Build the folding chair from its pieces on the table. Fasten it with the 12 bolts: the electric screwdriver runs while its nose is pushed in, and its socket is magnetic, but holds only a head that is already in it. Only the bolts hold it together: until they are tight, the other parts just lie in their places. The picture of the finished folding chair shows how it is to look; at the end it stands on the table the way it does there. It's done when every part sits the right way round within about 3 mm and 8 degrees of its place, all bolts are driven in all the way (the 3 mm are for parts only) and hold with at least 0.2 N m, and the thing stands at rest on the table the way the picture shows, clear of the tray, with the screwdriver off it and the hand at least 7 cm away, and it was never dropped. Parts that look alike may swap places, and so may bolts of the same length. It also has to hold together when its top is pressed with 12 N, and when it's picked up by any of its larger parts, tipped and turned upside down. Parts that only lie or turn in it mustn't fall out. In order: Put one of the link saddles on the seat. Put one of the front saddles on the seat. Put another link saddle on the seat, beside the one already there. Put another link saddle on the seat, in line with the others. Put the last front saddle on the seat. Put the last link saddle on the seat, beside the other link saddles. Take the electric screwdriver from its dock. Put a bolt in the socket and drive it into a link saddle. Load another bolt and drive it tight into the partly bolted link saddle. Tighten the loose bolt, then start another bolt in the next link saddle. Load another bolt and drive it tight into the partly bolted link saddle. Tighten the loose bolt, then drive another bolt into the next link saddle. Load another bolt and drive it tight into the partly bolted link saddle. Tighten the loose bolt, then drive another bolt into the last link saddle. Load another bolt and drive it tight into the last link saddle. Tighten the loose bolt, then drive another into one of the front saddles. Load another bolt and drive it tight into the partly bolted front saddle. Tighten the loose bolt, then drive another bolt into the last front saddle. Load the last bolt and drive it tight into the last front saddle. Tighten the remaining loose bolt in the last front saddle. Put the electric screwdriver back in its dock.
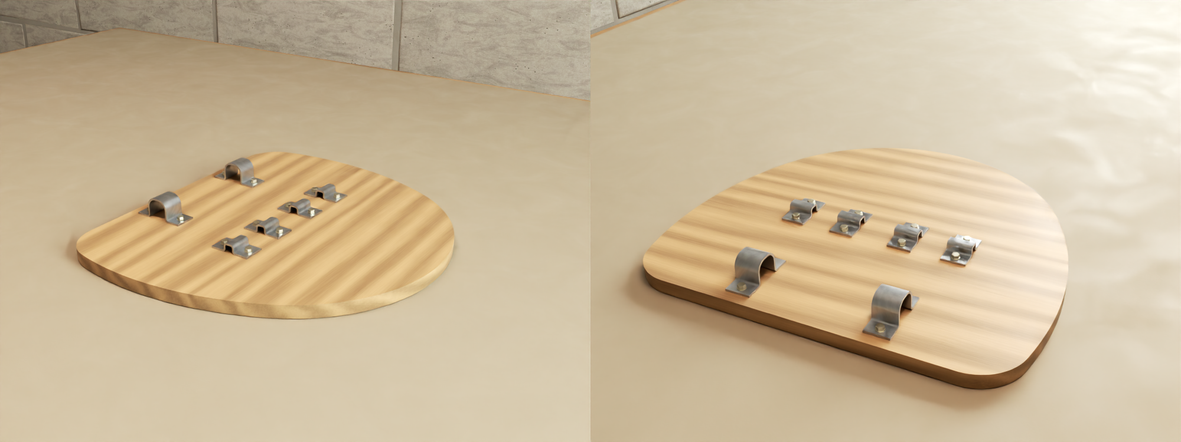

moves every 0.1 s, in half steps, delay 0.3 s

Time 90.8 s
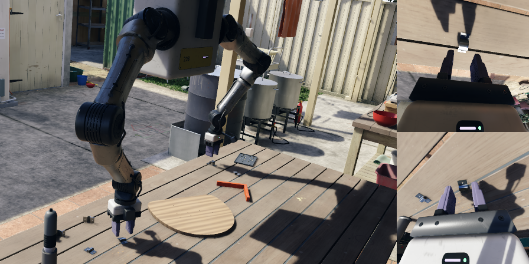C517 R466695566498600500584501554036e452587516 L543685756498600501441500419037e577567761

R500504500
hold
hold
R500500500500500500464
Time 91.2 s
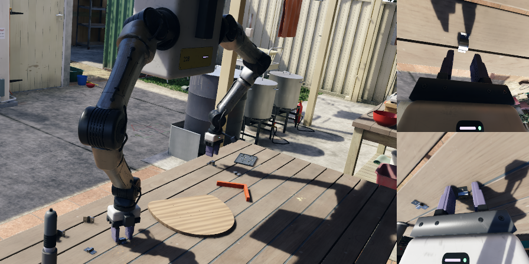C517 R466698566499600500584501554036e453589517 L543685756498600501441500419037e577567761

hold
hold
hold
hold
hold
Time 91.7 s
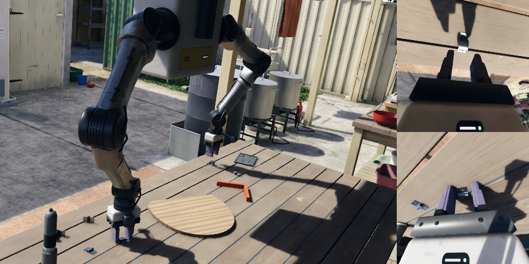C517 R466699566499600500584501554029e453589517 L543685756498600501441500419037e577567761

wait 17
R500494500
R500488500
R500482500
R499480502
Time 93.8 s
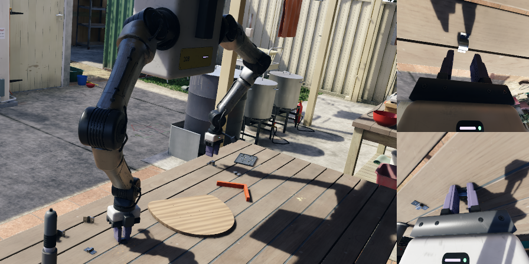C517 R466699566499600500584501554019e453588517 L543685756498600501441500419037e577567761

R504476508
R511470516
R523466530
R535466547500502500500
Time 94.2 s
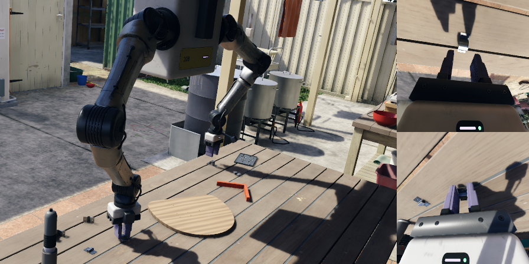C517 R466695567499600500584501554019e451586515 L543685756498600501441500419037e577567761

R549474568
R559484578500502500500 L502500501
R564494584500502500500e562552537
R564496584500504500500
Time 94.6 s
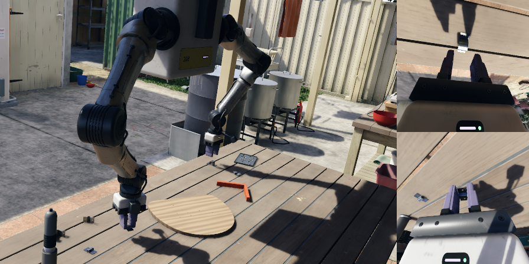C517 R471687574498600500585502553019e455589516 L542685755498600501441500419037e577567761

R564498584
R560500583500502500500
R560500583500502500500
R560500583500502500500
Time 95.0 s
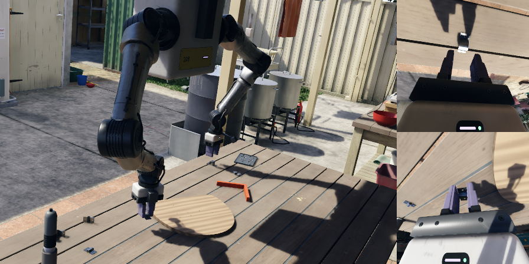C517 R485686592499600499586502551019e468600526 L543685756498600501441500419037e577567761

R557496577500502500500
R549494568500502500500e549526555
R537494551
R524496534501502498500
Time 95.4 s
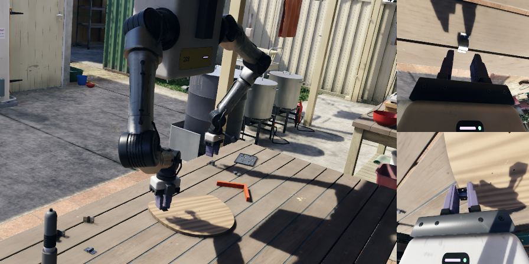C517 R498686609498600499586502550019e479609539 L543685756498600501441500419037e577567761

R513498520
hold
hold
hold
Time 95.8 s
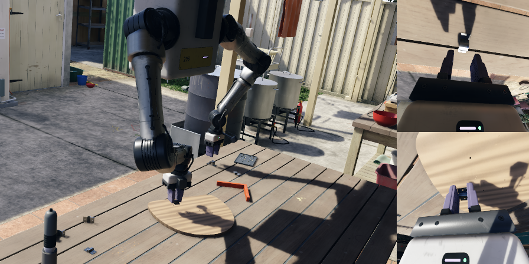C517 R505685619499600500587501549019e485612546 L543685756498600501441500419037e577567761

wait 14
R501502498
R505506494499500502500
R508512486
R512518481
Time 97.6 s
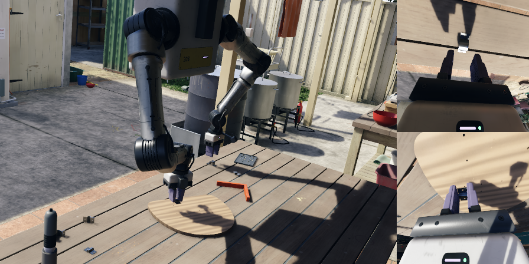C517 R505685620499600500587501549019e485612546 L543685756498600501441500419037e577567761

R511524479
R511526483
R509526489
R505524496
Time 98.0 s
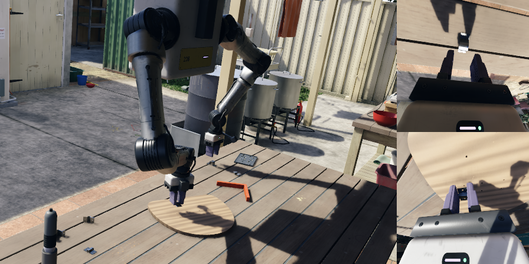C517 R507688616498600499587502549019e486611545 L543685756498600501441500419037e577567761

R501518498
R500512500
R500506500
R500504500
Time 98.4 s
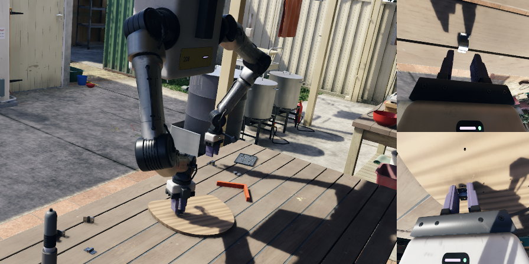C517 R509693614498600499587502549019e486612546 L543685756498600501441500419037e577567761

R500504500
R500504500
R500504500
hold
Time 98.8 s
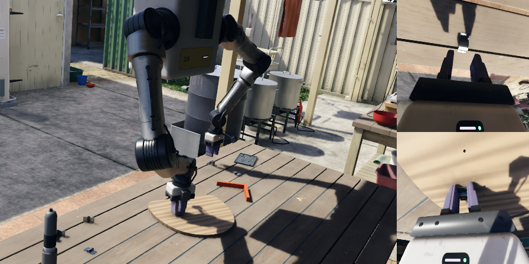C517 R509695614498600499587502549019e486612546 L543685756498600501441500419037e577567761

R500502500
hold
hold
hold
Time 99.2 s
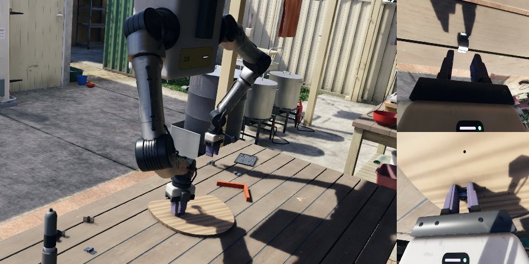C517 R509696614498600499587502549019e486612546 L543685756498600501441500419037e577567761

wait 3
R500500497
hold
R500498497
hold
R501500498
hold
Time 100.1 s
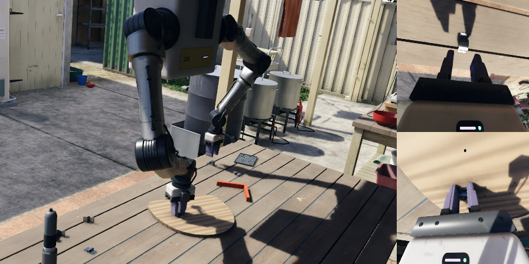C517 R509695614498600499587502549019e485612546 L543685756498600501441500419037e577567761

hold
hold
R499500502500500500515
R500500500500500500509
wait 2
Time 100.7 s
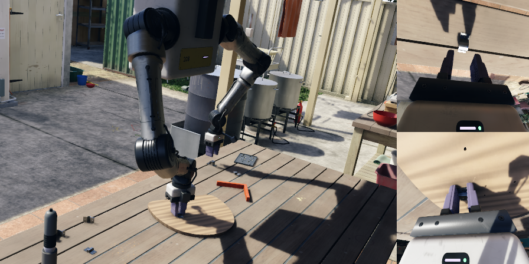C517 R509695614498600499587502549019e485612546 L543685756498600501441500419037e577567761

hold
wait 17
L500506500
L500512500
L499520502
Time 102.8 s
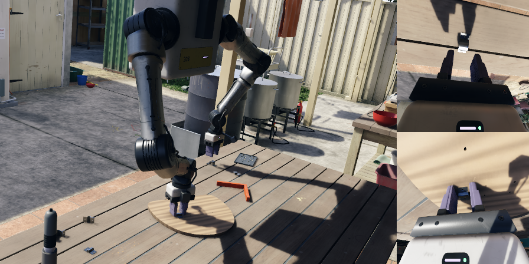C517 R509695614498600499587502549028e485612546 L543685756498600501441500419037e577567761

L499528502
L500534500
L501534498
L500528500499500502500
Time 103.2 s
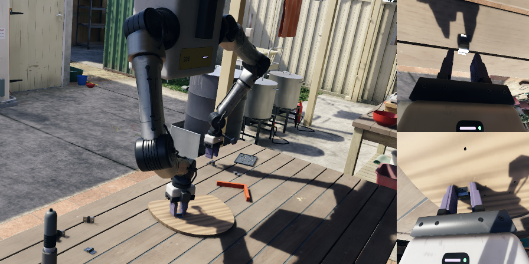C517 R509695614498600499587502549028e485612546 L542690756498600501441500419037e576570760

L500522500
R499500502 L502516501
L502512501
L500506500
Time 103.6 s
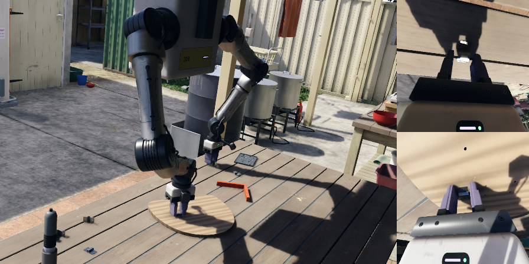C517 R509695614498600499587502549028e485612546 L543696756497600501441499419037e574576758

hold
hold
L500500500500500500464
hold
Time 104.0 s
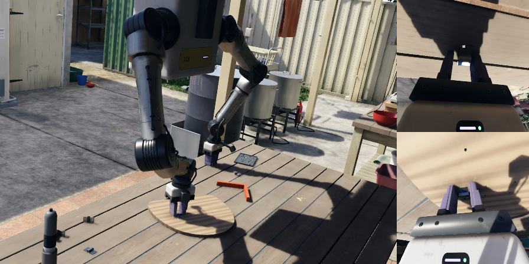C517 R509695614498600499587502549028e485612546 L543697756497600501441499419037e574577757

hold
hold
hold
hold
hold
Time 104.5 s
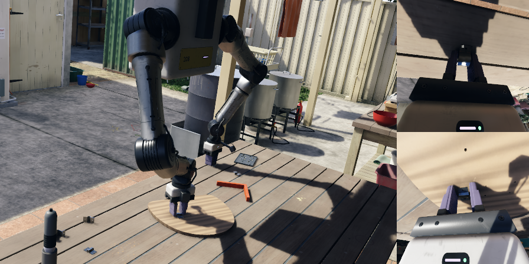C517 R509695614498600499587502549028e485612546 L543697756497600501441499419020e574577757

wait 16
R500496500 L500494500
R501488498 L500486500
R501478498 L500482500
R498468499 L500480500
R494472498 L499474492500502500500
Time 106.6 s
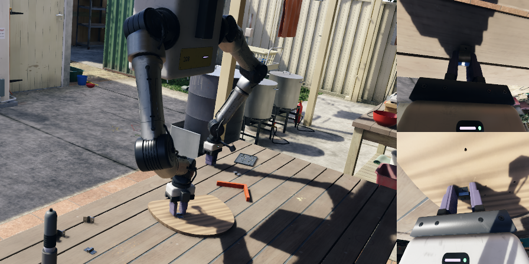C517 R509694614498600499587502549028e485612545 L543696756497600501441499419020e574576758

R489480491500498500508 L499466479500504500500
R477486475500494500500 L496462456500506500500
R461488455500490500500 L487464435500508500500
R443494436500486500500e467468444 L481476413500510500500e505502496
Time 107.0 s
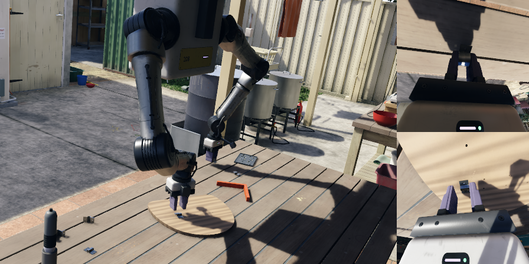C517 R508689613498600499587502549028e485610542 L542690754497600501440499420020e576571759

R433500426500484500500 L480490401500512500500
R430502421500484500500 L478498397500514500500
R428500417500482500500 L479500393498514499500
R425500417500482500500 L477500395500514500500
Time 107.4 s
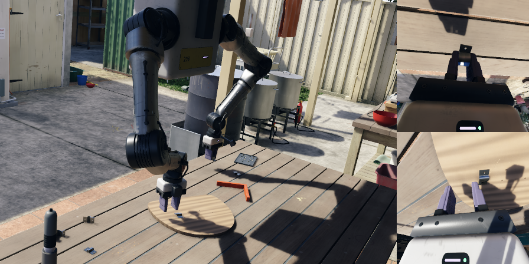C517 R497687601499600499582502557036e478604532 L539685737497600502435499424020e578571758

R422500420500482500500e426452451 L477498395500514500500
R423500423500482500500 L479500396500512500500
R423500423500482500500e422448463 L481502397500512500500
R426500423500482500500e416446471 L481502397500514500500
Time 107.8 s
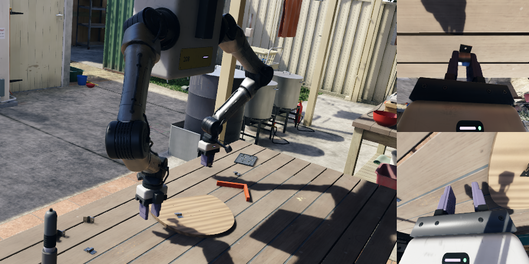C517 R481687584499600499574501568036e464594520 L534685714498600502427500432020e581581748

R424500419500484500500 L479500396498514499500
R422500418500484500500 L475498395497514500500
R424502419500482500500e434446485 L477498392500514500500e504550412
R427502424499482502500 L479498393500514500500
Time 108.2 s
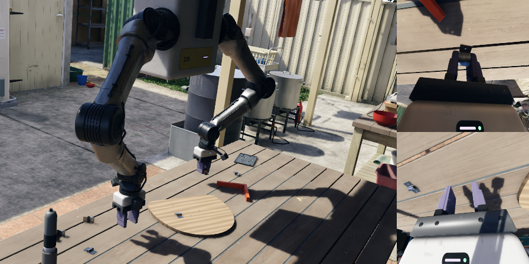C517 R465687568499600499564501577036e447582513 L529685692498600502421500439020e582593734

R431500429499484502500 L477498395500514500500
R449500445500488500500 L482496405500512500500
R465500463500492500500 L486496416500510500500
R481500483 L489498439500508500500
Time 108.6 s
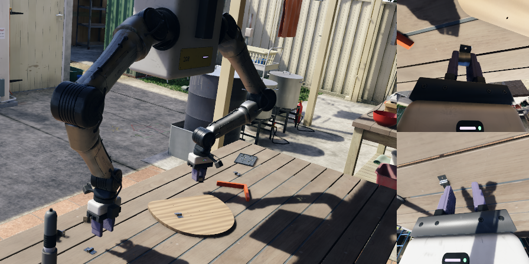C517 R449687552499600499554502584036e436572510 L524685669498600502415499448020e582603716

L492500458
R500500500500500500500 L495500476500502500500
hold
L501500498
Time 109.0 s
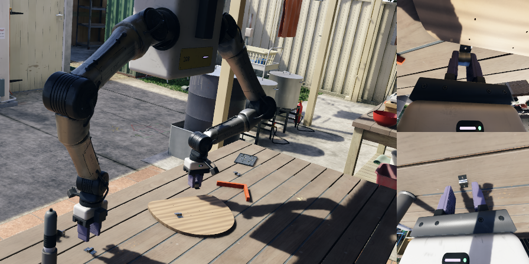C517 R444687547499600499551502586036e433568510 L521684655498600502412499453020e581607703

hold
hold
hold
hold
hold
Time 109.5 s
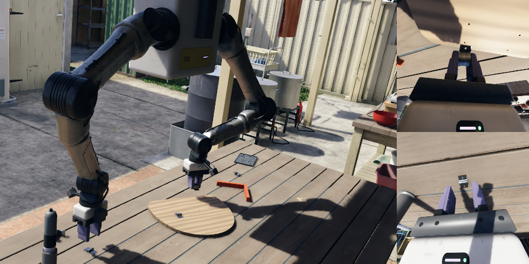C517 R444687547499600499551502586036e433568510 L521684654498600502412499453020e581608702

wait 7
L502504494
L505508486
L509514479
L511520476
L510526480
L508530486
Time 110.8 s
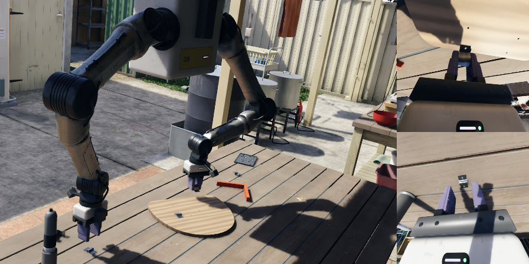C517 R444687547499600499551502586036e433568510 L522686651498600502412500453020e580608700

L503526492
L501520496
L498512499
L500508500
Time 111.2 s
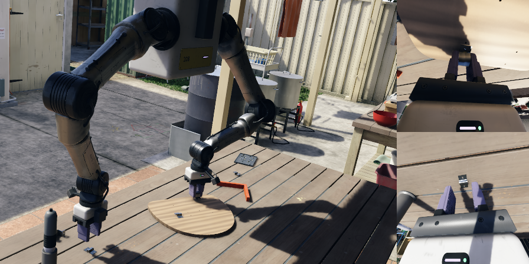C517 R444687547499600499551502586036e433568510 L523692648498600502412500453020e579609697

L499504502
L499502502
L499502502
L502504501
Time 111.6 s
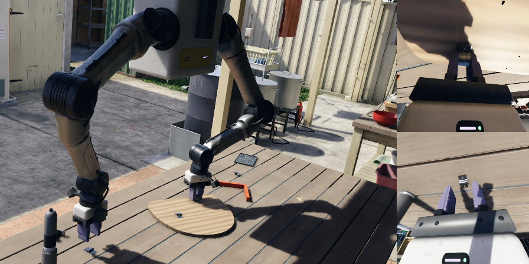C517 R444687547499600499551502586036e433568510 L523694648498600502412499453020e578610697

L500504500
L500502500
hold
hold
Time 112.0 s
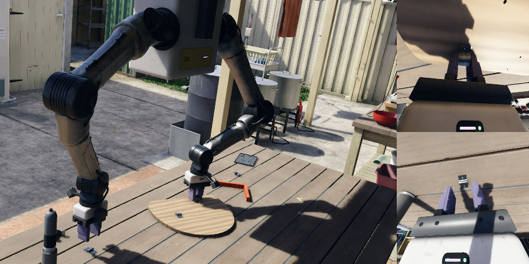C517 R444687547499600499551502586036e433568510 L523694648498600502412499453020e578610697

hold
hold
hold
L500502500500500500514
L500502500500500500508
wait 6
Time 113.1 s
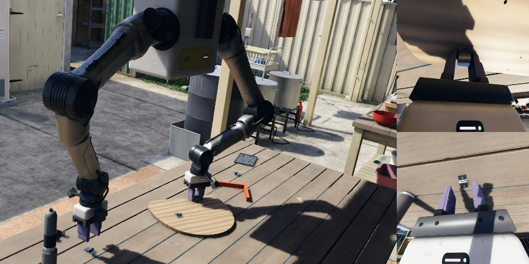C517 R444687547499600499551502586036e433568510 L523695648498600502412499453028e578610697

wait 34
R500506500
R500514500
R500524503
R500534503
R500538503
R499536502
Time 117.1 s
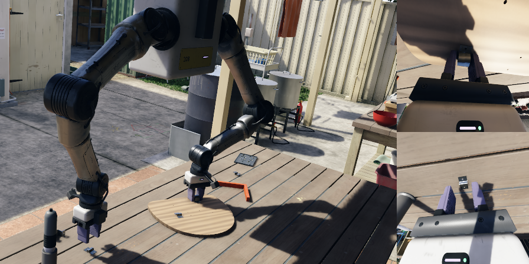C517 R444690547499600499551502586036e434571511 L523695648498600502412499453028e578610697

R500528500
R501516498
R501508498
hold
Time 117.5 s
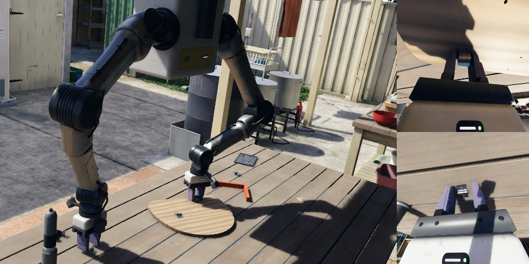C517 R444698547499600499551502586036e437577513 L523695648498600502412500453028e578610697

hold
R500498500500500500464
hold
R500500500
hold
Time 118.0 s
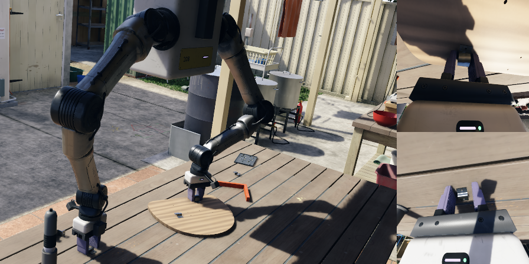C517 R444699547499600499551502586036e437578513 L523695648498600502412499453028e578610697

hold
hold
hold
hold
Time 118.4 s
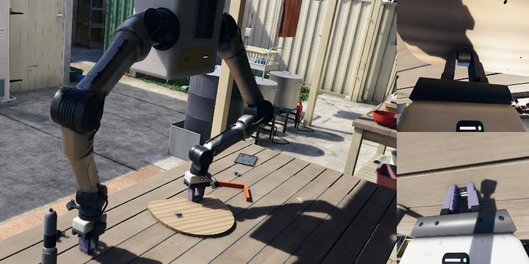C517 R444699547499600499551502586020e437578513 L523695648498600502412499453028e578610697

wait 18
R500494500 L500494500
R501486498 L500488500
R501482498 L500478500
R501480498 L501468498
R507472508500502500500 L503472502
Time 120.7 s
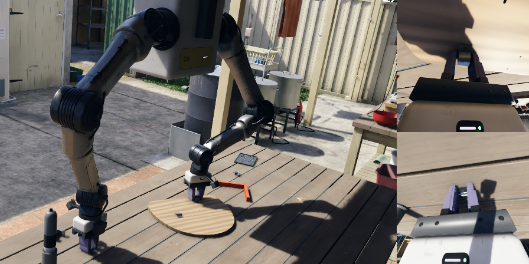C517 R444697547499600499551502586019e437577513 L523693648498600502412499453028e578610697

R517464518500504500500 L506480509500500500508
R532464537500506500500 L512486527500498500500
R545468552500510500500 L522488544
R559478571500512500500 L533490566500496500500
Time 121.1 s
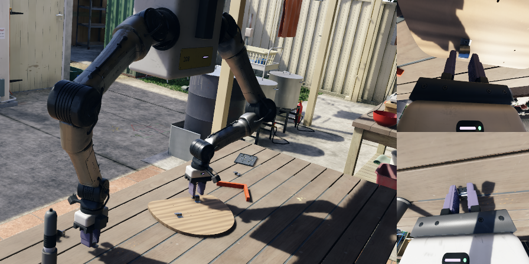C517 R446691549499600499552502586019e435573511 L524688649498600502412499453028e581608698

R567488577500514500500 L539492580500496500500
R572496583500516500500 L545496592500496500500
R571500585500516500500e553560523 L549500598500494500500
R574500584501516498500 L552502600500494500500
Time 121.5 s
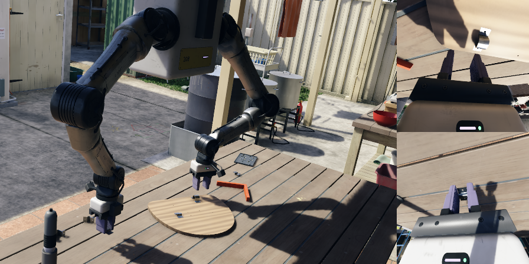C517 R458686562499600499559502581019e440577512 L530685662498600502413499451036e585602710

R575500583501516498500 L551502597500494500500
R574500582500516500500 L549502598500496500500
R575500583500514500500 L547502599500496500500
R578500582500514500500 L549504600500494500500
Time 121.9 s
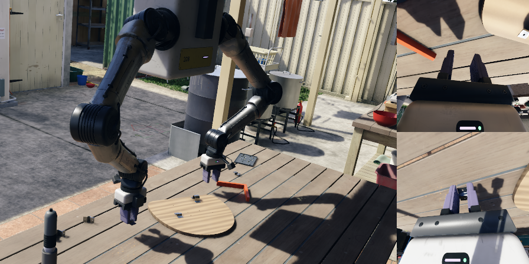C517 R473686579499600499568501573019e451590518 L541686682498600502415499447036e589591728

R576498581500516500500 L549504600500494500500
R572498580500516500500 L546504598500494500500
R569500581500516500500e561548562 L546502598500494500500
R571498582500516500500 L546500598e483452552
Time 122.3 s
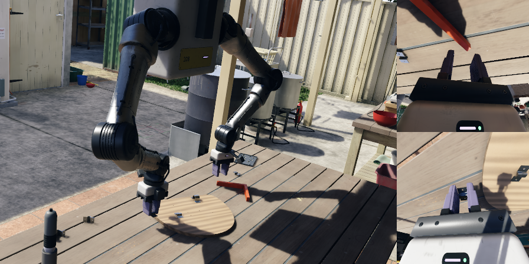C517 R490686596499600499576502565019e463603529 L552686704498600502417499444036e589578743

R575496583500516500500 L549500598501496498500
R567496577500514500500 L543500588500494500500
R557496567500512500500 L538498572
R542496547500508500500 L530498550500498500500
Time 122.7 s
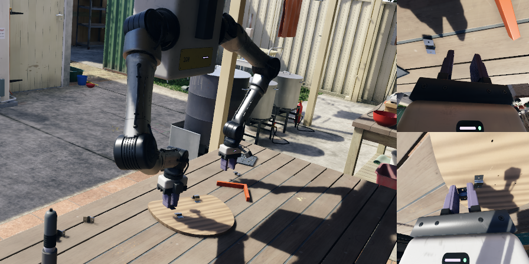C517 R505685614498600499583502555019e475612543 L562686725498600502419499441036e586568753

R530498530500506500500 L519500535501498498500
R515500514 L508500516
R505500504 L504500505
hold
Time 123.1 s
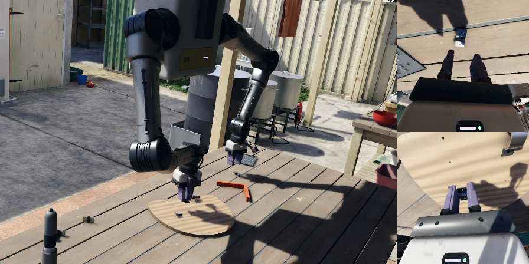C517 R515685625498600499587502549019e483617554 L568686737498600502421499439036e584563757

hold
L500500500
hold
hold
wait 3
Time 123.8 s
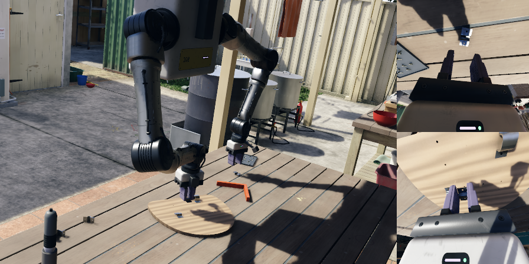C517 R515685625498600499587502549019e483617554 L569686738498600502421500439036e584563758

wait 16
R502502497
R504506491
R509514484
R511522479
R511526479
R511528483
R507526490
